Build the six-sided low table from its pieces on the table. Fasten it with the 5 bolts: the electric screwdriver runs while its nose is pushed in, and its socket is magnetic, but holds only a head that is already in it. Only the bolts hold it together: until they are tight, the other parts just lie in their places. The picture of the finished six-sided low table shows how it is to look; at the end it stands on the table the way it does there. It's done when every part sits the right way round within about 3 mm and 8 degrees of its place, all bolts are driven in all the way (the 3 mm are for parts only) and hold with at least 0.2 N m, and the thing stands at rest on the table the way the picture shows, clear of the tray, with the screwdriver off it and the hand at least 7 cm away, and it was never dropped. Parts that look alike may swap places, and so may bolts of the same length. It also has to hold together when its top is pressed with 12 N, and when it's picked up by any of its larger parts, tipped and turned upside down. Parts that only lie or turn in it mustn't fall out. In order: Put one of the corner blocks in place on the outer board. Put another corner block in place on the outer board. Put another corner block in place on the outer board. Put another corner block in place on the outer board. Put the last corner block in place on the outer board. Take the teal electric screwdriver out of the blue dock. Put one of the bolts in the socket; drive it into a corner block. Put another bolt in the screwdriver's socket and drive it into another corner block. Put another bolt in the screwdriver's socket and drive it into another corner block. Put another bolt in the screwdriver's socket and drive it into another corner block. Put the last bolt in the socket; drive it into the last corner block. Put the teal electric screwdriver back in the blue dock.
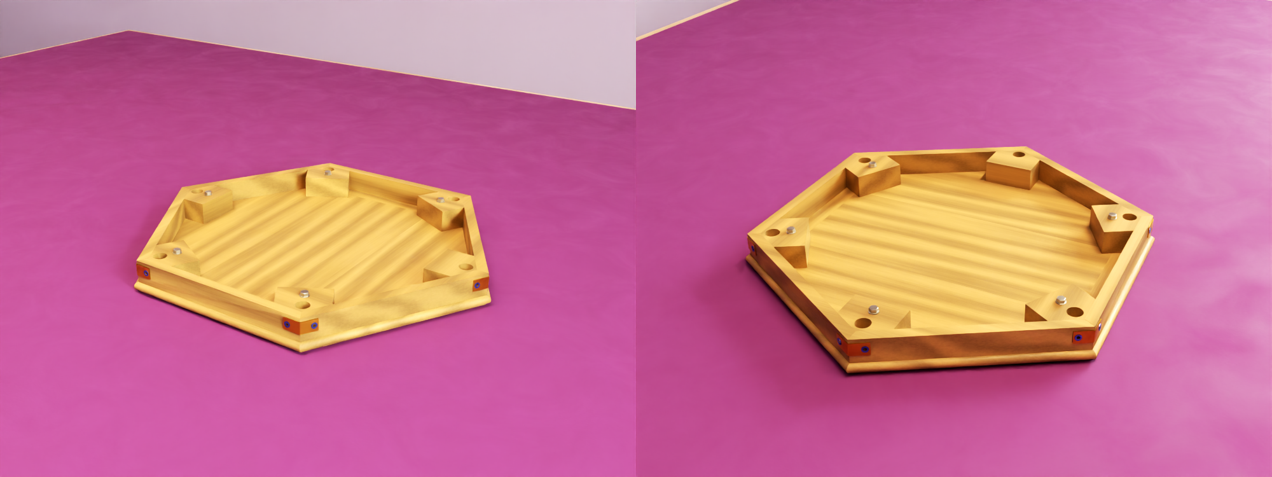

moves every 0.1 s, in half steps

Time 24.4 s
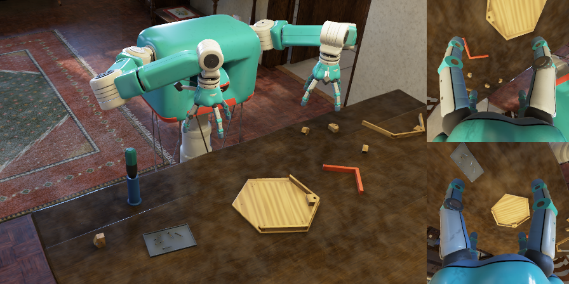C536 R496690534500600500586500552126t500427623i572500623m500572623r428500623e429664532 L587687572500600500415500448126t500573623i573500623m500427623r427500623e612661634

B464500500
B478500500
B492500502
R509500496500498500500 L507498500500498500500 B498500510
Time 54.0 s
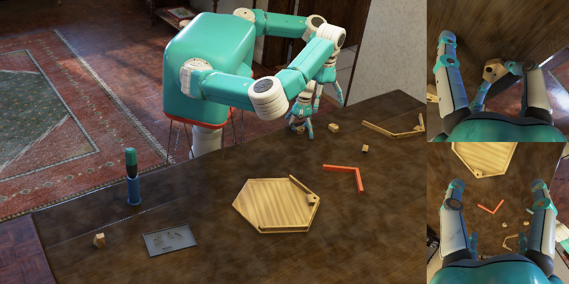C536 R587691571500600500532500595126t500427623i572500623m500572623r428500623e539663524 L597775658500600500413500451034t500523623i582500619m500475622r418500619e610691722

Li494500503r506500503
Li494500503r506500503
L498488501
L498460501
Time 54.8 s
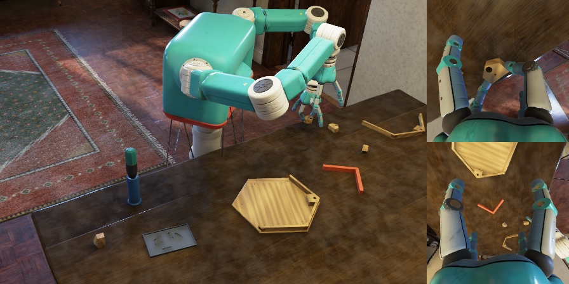C536 R587691572500600500532500595126t500427623i572500623m500572623r428500623e539663524 L605759655500600500424500435034t500523623i575500622m500475622r425500622e611682723

L589472476500440500500
L595480476500436500500
L595480476500438500500
L593480475500438500500
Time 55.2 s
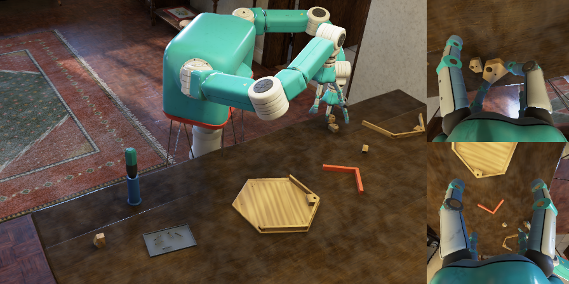C536 R587691572500600500532500595126t500427623i572500623m500572623r428500623e539663524 L627755650499600500463500407034t500523623i575500622m500475622r425500622e611681718

L591480476501438497500
L583482478501444497500
L574484482500452500500
L559488487500462500500
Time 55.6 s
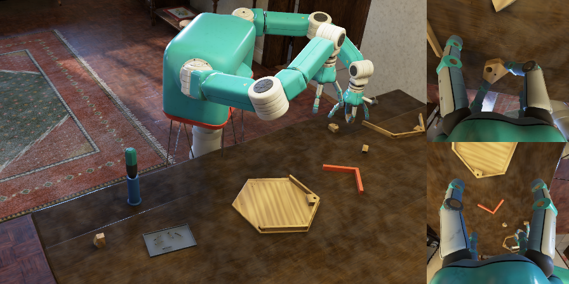C536 R587690571500600500532500595126t500427623i572500623m500572623r428500623e539663524 L644752645499600500502500400034t500523623i575500622m500476622r425500622e611682708

L541492490499472498500
L520496496499486498500
hold
hold
L498496501
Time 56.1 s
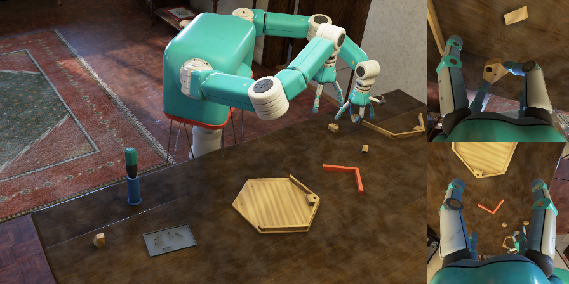C536 R587690571500600500532500595126t500427623i572500623m500572623r428500623e539663524 L648752644499600500512500401034t500523623i575500622m500476622r425500622e611683704

hold
R497498499 L497496499 B500500496
R492498494500502500500 L497498491 B500500489
R485496488500504500500 L497498478500504500500 B500500480
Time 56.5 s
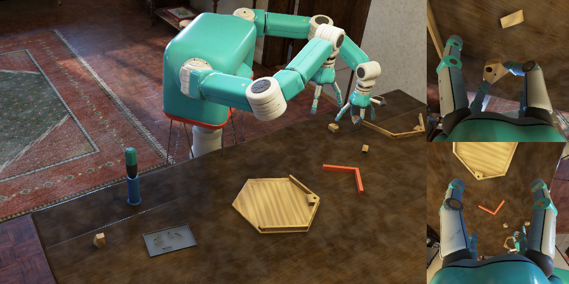C536 R586691570500600500533500594126t500427623i572500623m500572623r428500623e537663523 L649752642499600500510500401034t500523623i575500622m500476622r425500622e612683702

R478496480500506500500 L494496466500508500500 B499499471
R475498477500508500500 L492494460499508498500 B499498463
R474498478500508500500 L491496461499506498500 B499497456
R475496478500506500500 L492498460500506500500 B499495449
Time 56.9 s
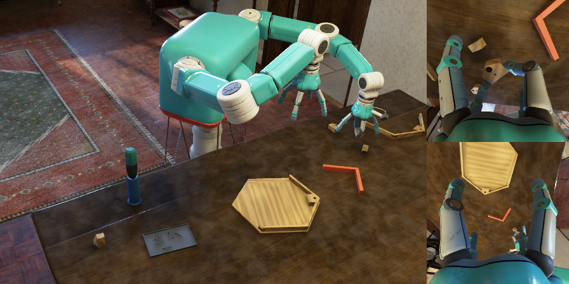C536 R572691559500600500548500588126t500427623i572500623m500572623r428500623e518664518 L645752619500600500494500400034t500523623i575500622m500476622r425500622e614684683

R475496479500506500500 L488498461500508500500 B499494443
R475498479500506500500 L486496464 B500492438
R476498484500506500500 L486496469502504499500 B499489434
R480498484500504500500 L486498471502504499500 B498487432
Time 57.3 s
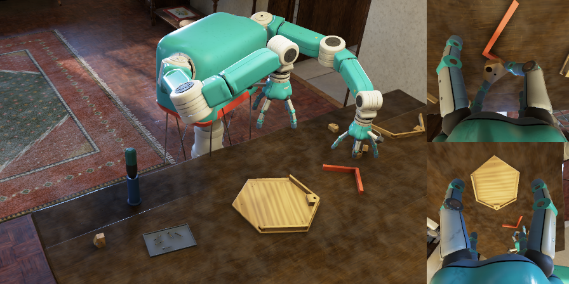C536 R545691543500600500570500572126t500427623i572500623m500572623r428500623e487664517 L632752582500600501468501405034t500523623i575500622m500476622r425500622e614686654

R479496488500502500500 L485496479499504498500 B497484428
R478496489500502500500 L483496480499504498500 B497481427
R482496490500502500500 L486498483 B497478426
R484496491500502500500 L484498485500502500500 B497475425
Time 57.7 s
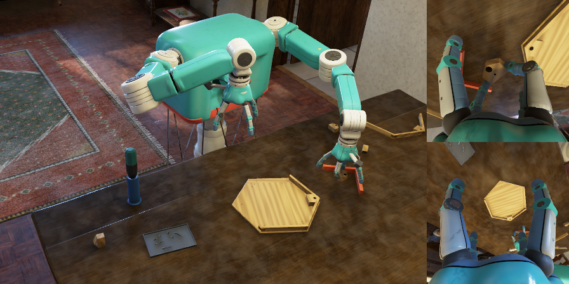C536 R515690536501600500586499551126t500427623i572500623m500572623r428500623e452664526 L609752550500600500444501417034t500523623i575500622m500476622r425500622e609687626

R485496493 L485496490 B496471428
R492498494 L490496497 B496468433
R497498493500498500500 L497496501499498502500 B496465432
R492498493 L492498498 B497462434
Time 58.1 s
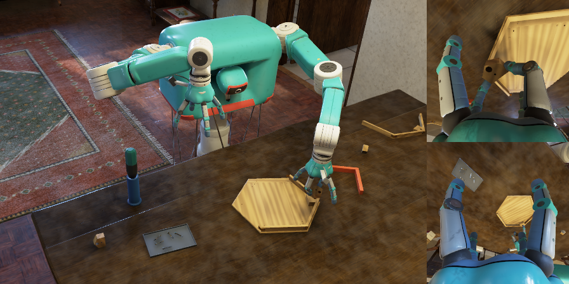C536 R489691536501600500595499531126t500427623i572500623m500572623r428500623e425664543 L584752529500600500427500432034t500523623i575500622m500476622r425500622e600687602

R494498495500498500500 L496498500500496500500 B497459440
R500496496499496502500 L500496504 B497456444
R505496498 L506496507500496500500 B499454441
R493494502 L490496503500500500500 B501453436
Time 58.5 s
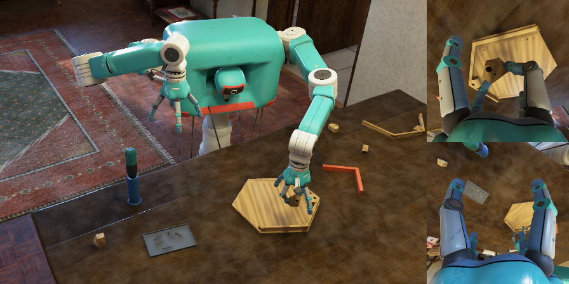C536 R474690540500600500598500519126t500427623i572500623m500572623r428500623e410664559 L568752521500600500419500441034t500523623i575500622m500476622r425500622e593687588

R486498498 L485496500500500500500 B503450454
R517500488500494498500 L524498510500492500500 B505448476
R547496481500488500500 L559498520500488500500 B506447486
R544494483500488500500 L553496521500488500500 B506446497
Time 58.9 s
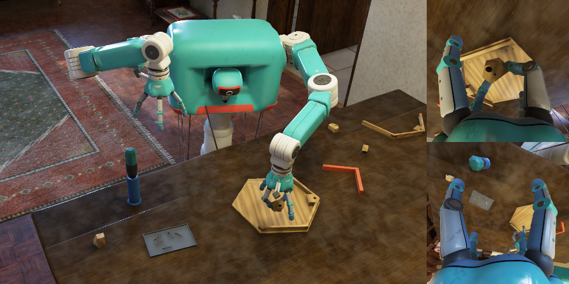C536 R463691541500600500599500510126t500427623i572500623m500572623r428500623e402665571 L555752516500600500414500448034t500523623i575500622m500476622r425500622e590686576

R533496485500488500500 L544496519500490500500 B505444508
R530494490498490500500 L539494520500490500500
R521496497 L526496514
R497498504 L496496501500500500500
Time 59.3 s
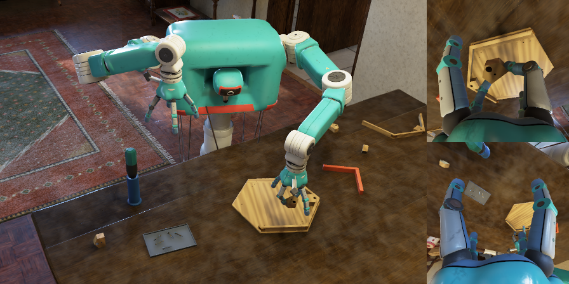C536 R472690538500600500598500519126t500427623i572500623m500572623r428500623e409665564 L565752520500600500419500441034t500523623i575500622m500476622r425500622e602684580

R482498507500504500500 L481496495500504500500
R489498506 L485498495
L498496502
R504498501 L505496505
